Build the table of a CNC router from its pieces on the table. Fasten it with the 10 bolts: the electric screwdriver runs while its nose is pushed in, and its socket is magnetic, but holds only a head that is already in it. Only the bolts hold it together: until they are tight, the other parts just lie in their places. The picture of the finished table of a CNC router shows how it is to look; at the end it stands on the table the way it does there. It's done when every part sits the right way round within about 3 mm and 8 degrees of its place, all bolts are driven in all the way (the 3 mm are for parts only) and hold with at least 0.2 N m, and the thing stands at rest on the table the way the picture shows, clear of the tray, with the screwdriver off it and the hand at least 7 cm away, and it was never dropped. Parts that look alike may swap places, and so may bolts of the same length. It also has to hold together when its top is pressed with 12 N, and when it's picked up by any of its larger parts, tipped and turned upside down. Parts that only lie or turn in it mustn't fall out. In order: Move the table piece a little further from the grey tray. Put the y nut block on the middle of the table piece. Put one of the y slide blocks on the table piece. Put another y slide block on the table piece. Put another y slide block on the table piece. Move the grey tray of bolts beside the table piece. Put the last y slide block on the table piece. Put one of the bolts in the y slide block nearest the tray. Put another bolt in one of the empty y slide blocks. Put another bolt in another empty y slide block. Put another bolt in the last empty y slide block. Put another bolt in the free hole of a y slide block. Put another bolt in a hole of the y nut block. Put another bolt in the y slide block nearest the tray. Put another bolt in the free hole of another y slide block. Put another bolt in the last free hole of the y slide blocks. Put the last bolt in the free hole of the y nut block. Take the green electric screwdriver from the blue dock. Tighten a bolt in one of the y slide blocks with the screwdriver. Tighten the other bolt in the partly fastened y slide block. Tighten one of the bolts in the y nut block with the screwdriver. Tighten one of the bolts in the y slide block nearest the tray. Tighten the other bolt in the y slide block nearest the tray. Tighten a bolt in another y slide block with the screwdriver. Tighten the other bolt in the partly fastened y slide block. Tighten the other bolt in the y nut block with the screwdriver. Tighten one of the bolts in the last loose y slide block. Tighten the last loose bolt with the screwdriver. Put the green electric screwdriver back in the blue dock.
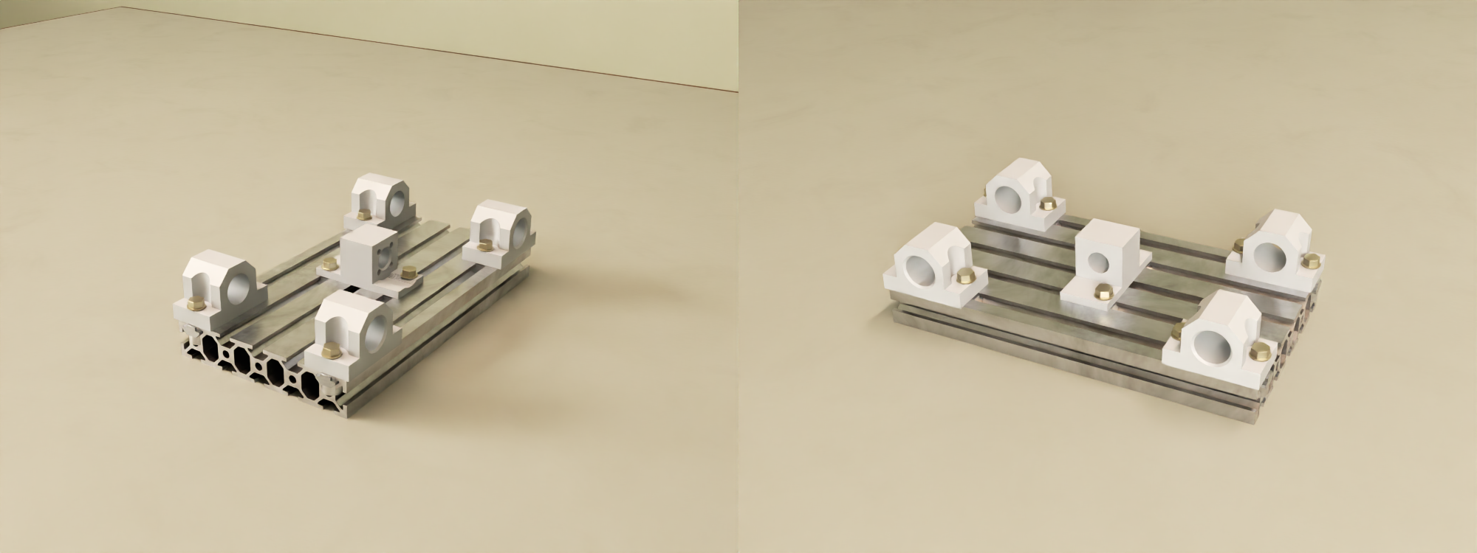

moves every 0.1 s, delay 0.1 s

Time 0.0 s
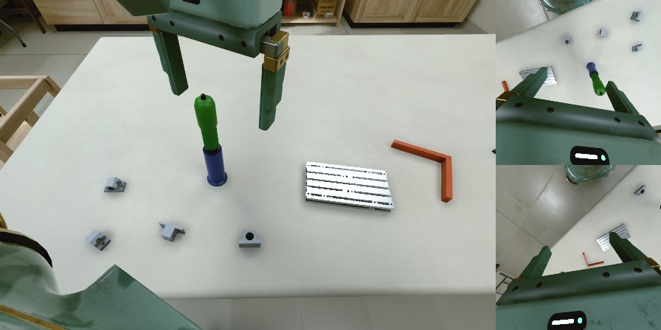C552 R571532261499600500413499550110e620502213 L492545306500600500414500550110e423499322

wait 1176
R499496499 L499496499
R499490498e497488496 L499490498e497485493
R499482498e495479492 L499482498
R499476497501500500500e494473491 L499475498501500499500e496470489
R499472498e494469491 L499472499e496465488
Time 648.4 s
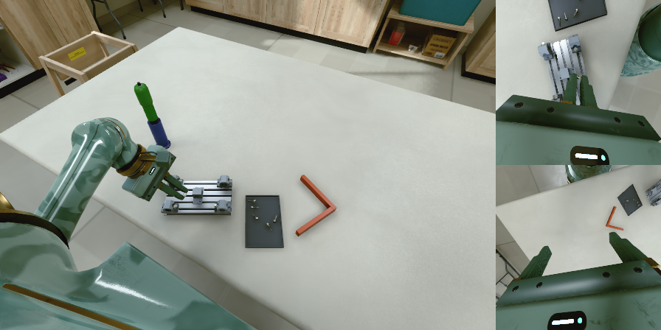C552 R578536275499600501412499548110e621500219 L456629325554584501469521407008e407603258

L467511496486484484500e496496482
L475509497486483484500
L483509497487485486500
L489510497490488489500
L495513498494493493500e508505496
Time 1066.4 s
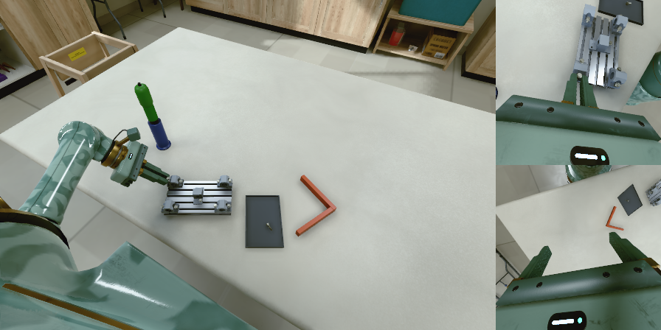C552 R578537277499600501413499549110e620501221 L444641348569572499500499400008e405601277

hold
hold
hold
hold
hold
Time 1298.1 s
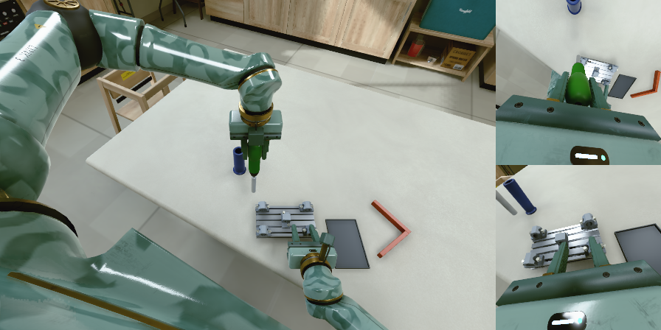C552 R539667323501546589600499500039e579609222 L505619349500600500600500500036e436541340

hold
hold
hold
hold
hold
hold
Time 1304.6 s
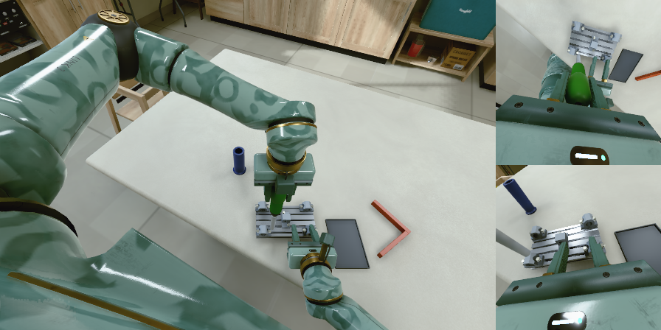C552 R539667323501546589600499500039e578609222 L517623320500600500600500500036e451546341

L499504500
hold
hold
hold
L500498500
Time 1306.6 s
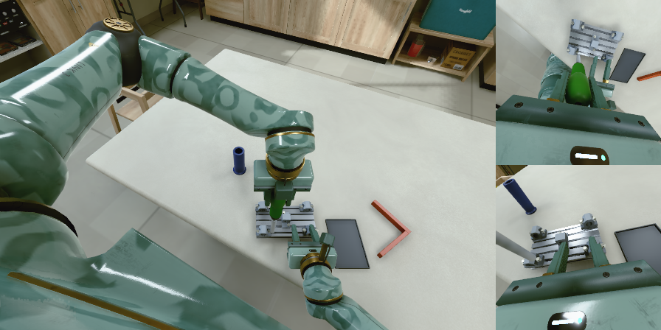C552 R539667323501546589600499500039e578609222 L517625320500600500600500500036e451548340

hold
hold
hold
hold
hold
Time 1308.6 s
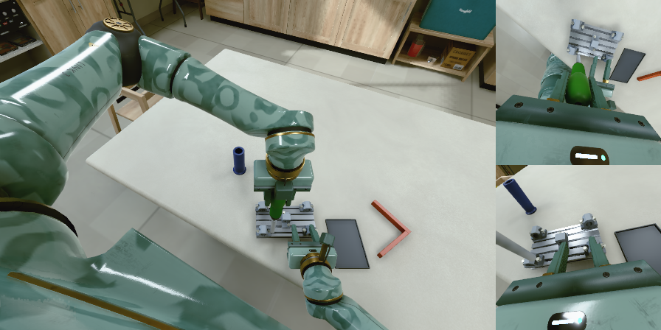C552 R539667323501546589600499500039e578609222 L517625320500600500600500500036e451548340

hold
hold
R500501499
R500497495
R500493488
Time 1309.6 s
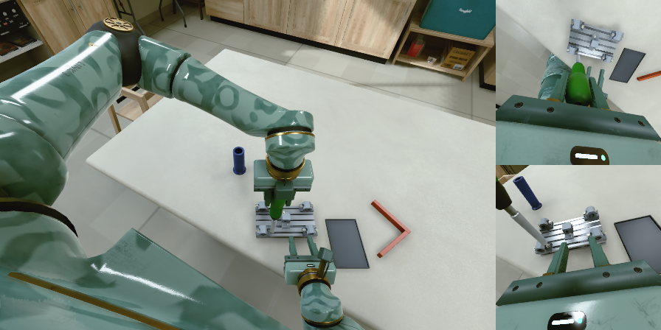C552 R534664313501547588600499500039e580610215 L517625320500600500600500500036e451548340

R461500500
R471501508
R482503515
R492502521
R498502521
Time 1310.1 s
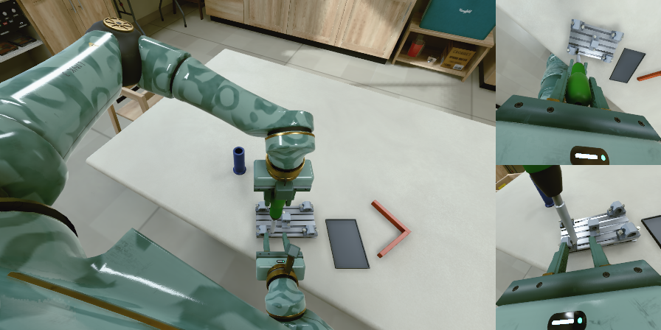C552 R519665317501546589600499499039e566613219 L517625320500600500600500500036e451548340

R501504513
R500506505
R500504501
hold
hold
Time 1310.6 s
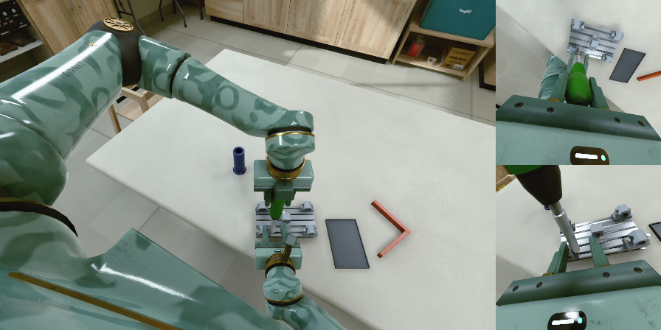C552 R518667322501546589600500499039e563612225 L517625320500600500600500500036e451548340

hold
hold
hold
hold
hold
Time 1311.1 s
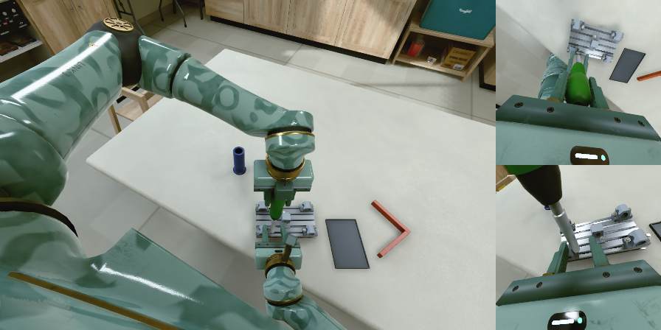C552 R518667322500546589600500500039e563612225 L517625320500600500600500500036e451548340

hold
hold
hold
hold
hold
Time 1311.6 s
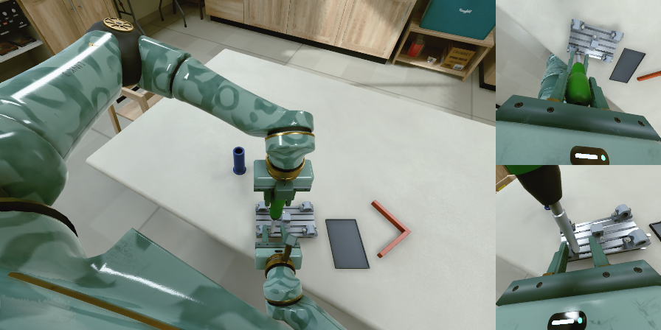C552 R518667322500546589600500500039e563612225 L517625320500600500600500500036e451548340

hold
hold
hold
hold
hold
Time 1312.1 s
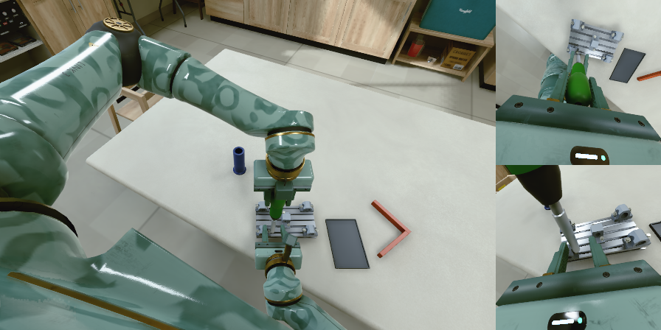C552 R518667322500546589600500500039e563612225 L517625320500600500600500500036e451548340

hold
hold
hold
hold
hold
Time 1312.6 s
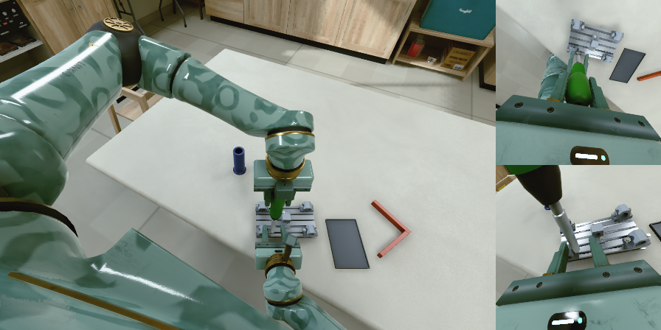C552 R518667322500546589600500500039e563612225 L517625320500600500600500500036e451548340

hold
hold
hold
hold
hold
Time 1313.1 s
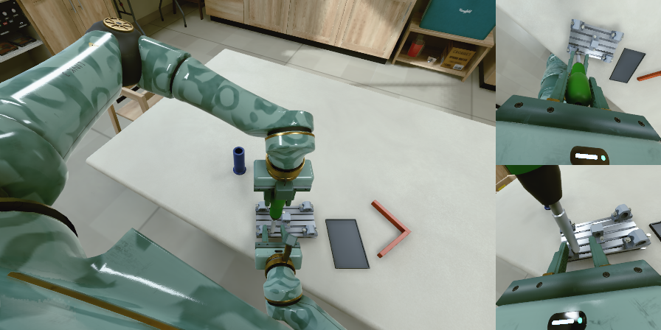C552 R518667322500546589600500500039e563612225 L517625320500600500600500500036e451548340

hold
hold
hold
hold
hold
hold
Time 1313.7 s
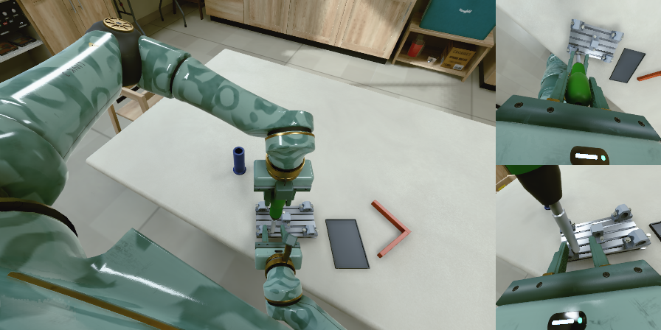C552 R518667322500546589600500500039e563612225 L517625320500600500600500500036e451548340

hold
hold
hold
hold
hold
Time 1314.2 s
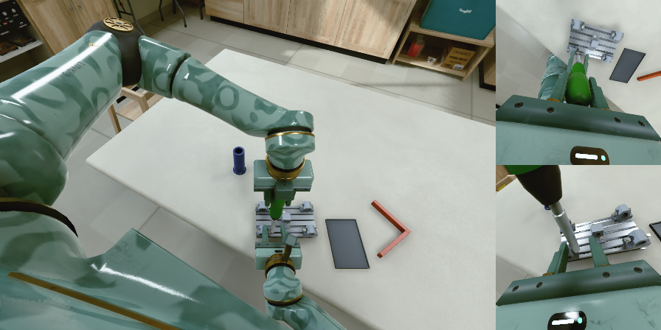C552 R518667322500546589600500500039e563612225 L517625320500600500600500500036e451548340

hold
hold
hold
hold
hold
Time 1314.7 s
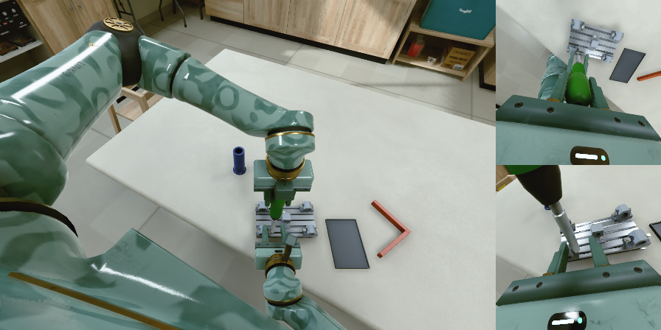C552 R518667322500546589600500500039e563612225 L517625320500600500600500500036e451548340

hold
hold
hold
hold
hold
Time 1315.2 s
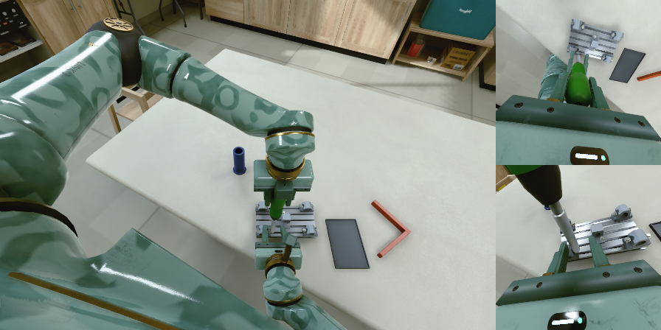C552 R518667322500546589600500500039e563612225 L517625320500600500600500500036e451548340

hold
hold
hold
hold
hold
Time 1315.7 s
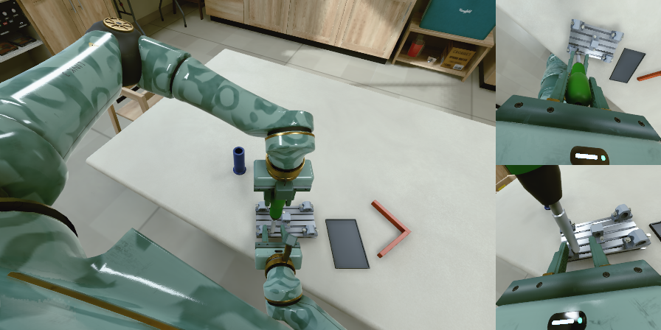C552 R518667322500546589600500500039e563612225 L517625320500600500600500500036e451548340

hold
hold
hold
hold
hold
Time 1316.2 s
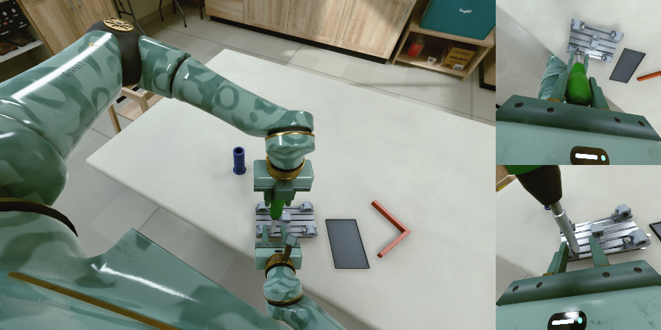C552 R518667322500546589600500500039e563612225 L517625320500600500600500500036e451548340

hold
hold
hold
hold
hold
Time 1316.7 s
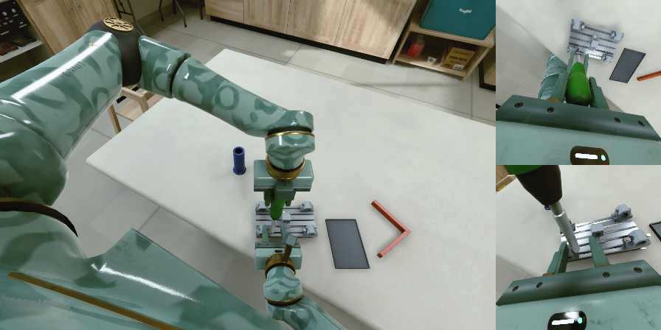C552 R518667322500546589600500500039e563612225 L517625320500600500600500500036e451548340

hold
hold
hold
hold
hold
hold
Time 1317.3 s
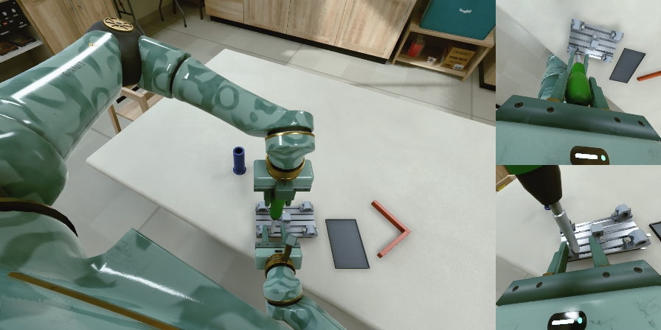C552 R518667322500546589600500500039e563612225 L517625320500600500600500500036e451548340

hold
hold
hold
hold
hold
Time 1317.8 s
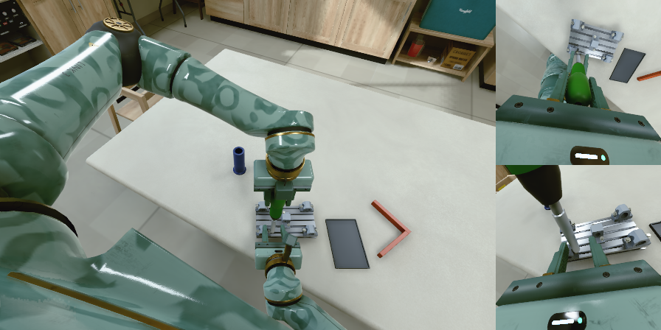C552 R518667322500546589600500500039e563612225 L517625320500600500600500500036e451548340

hold
hold
hold
hold
hold
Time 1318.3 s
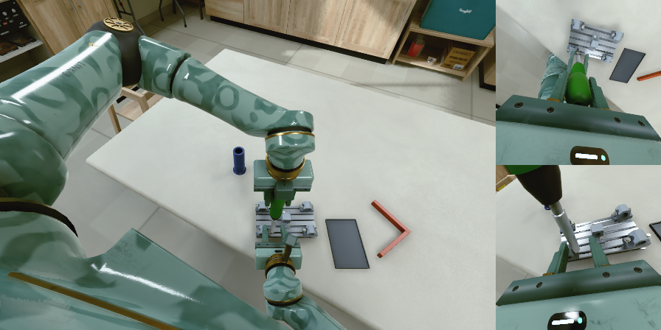C552 R518667322500546589600500500039e563612225 L517625320500600500600500500036e451548340

hold
hold
hold
hold
hold
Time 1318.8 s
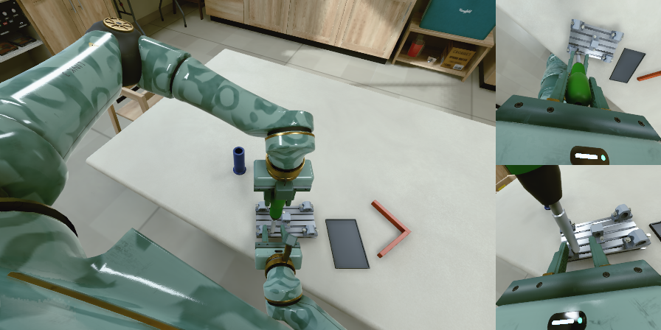C552 R518667322500546589600500500039e563612225 L517625320500600500600500500036e451548340

hold
hold
hold
hold
hold
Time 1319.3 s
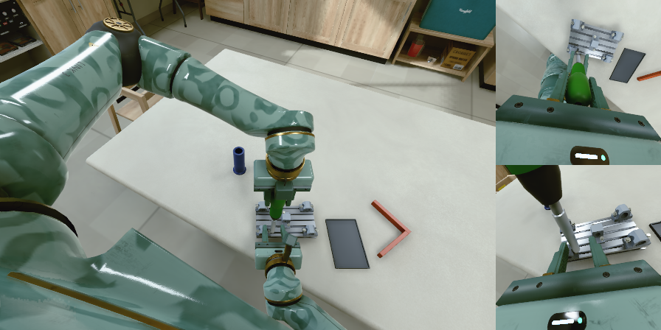C552 R518667322500546589600500500039e563612225 L517625320500600500600500500036e451548340

hold
hold
hold
hold
hold
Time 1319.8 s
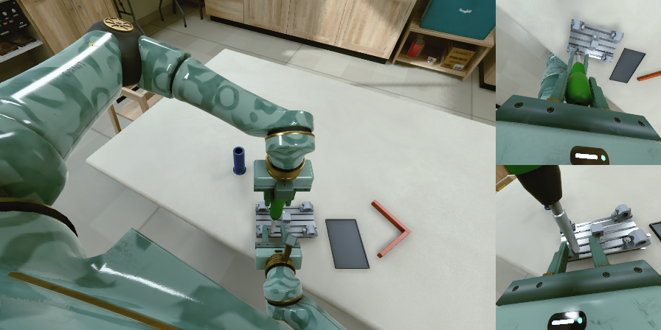C552 R518667322500546589600500500039e563612225 L517625320500600500600500500036e451548340

hold
hold
hold
hold
hold
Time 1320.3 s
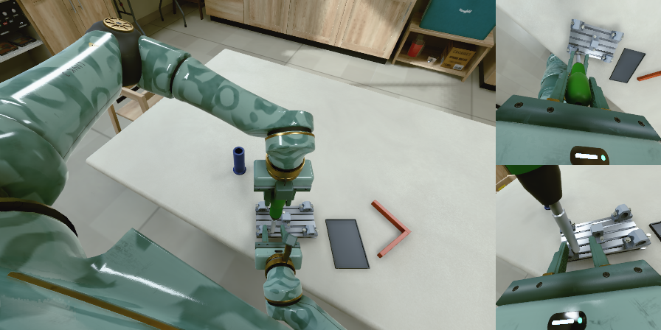C552 R518667322500546589600500500039e563612225 L517625320500600500600500500036e451548340

hold
hold
hold
hold
hold
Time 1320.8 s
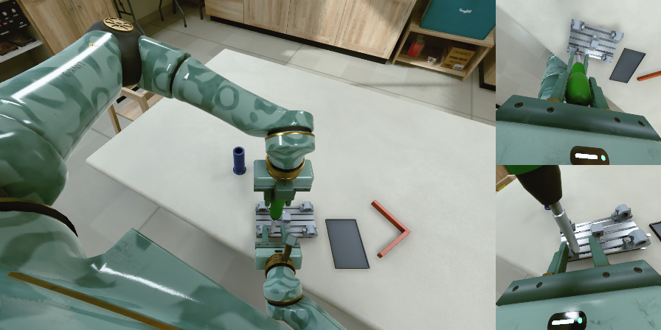C552 R518667322500546589600500500039e563612225 L517625320500600500600500500036e451548340

hold
hold
hold
hold
hold
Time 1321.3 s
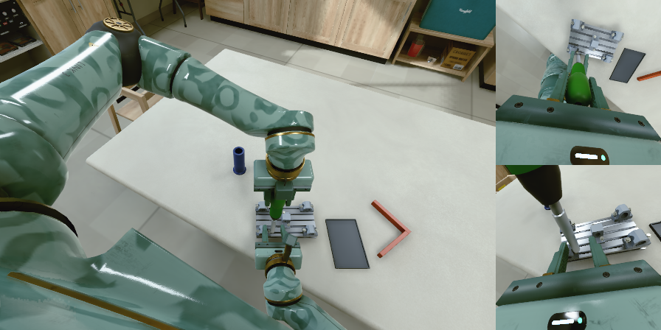C552 R518667322500546589600500500039e563612225 L517625320500600500600500500036e451548340

hold
hold
hold
hold
hold
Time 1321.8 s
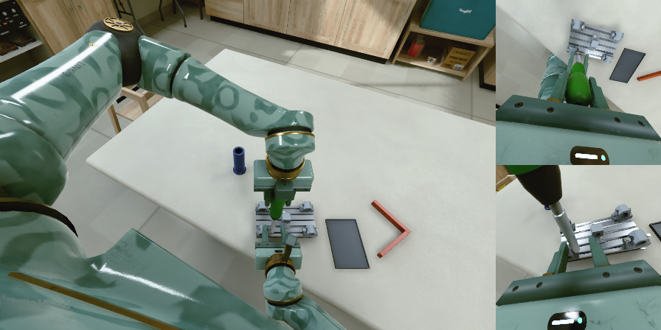C552 R518667322500546589600500500039e563612225 L517625320500600500600500500036e451548340

hold
hold
hold
hold
hold
hold
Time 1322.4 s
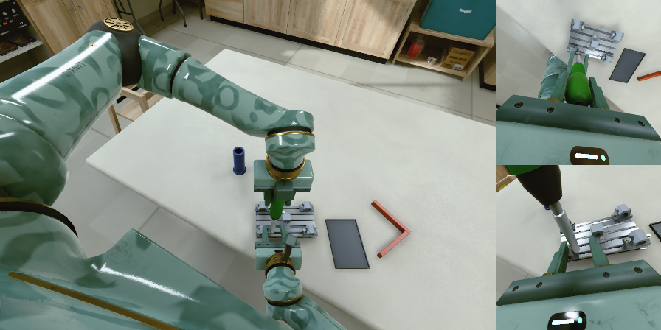C552 R518667322500546589600500500039e563612225 L517625320500600500600500500036e451548340

hold
hold
hold
hold
hold
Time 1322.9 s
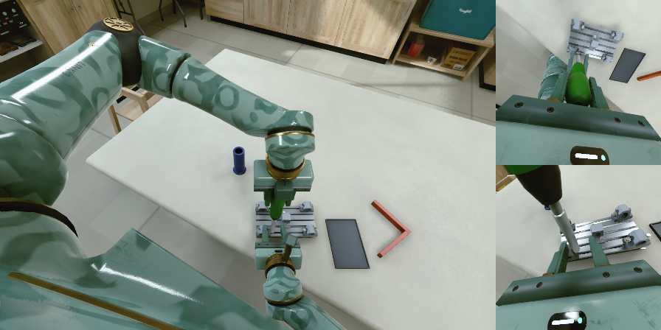C552 R518667322500546589600500500039e563612225 L517625320500600500600500500036e451548340

hold
hold
hold
hold
hold
hold
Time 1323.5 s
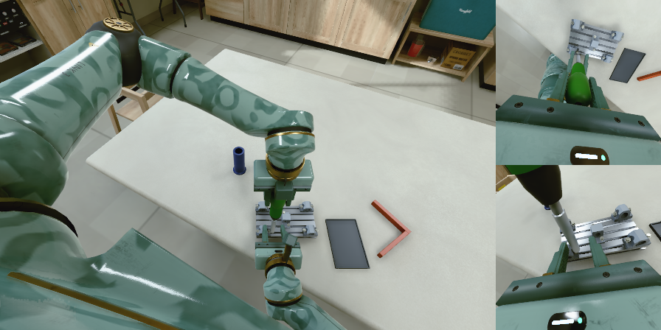C552 R518667322500546589600500500039e563612225 L517625320500600500600500500036e451548340

hold
hold
hold
hold
hold
hold
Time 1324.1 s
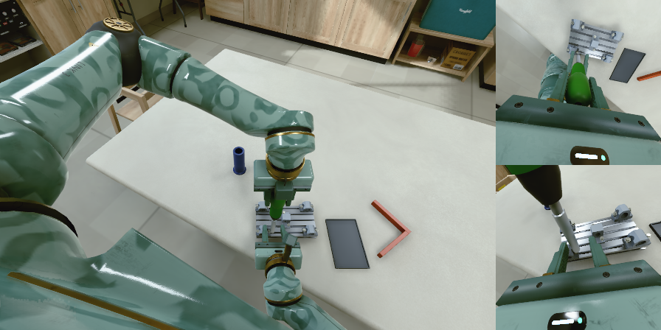C552 R518667322500546589600500500039e563612225 L517625320500600500600500500036e451548340

hold
hold
hold
hold
hold
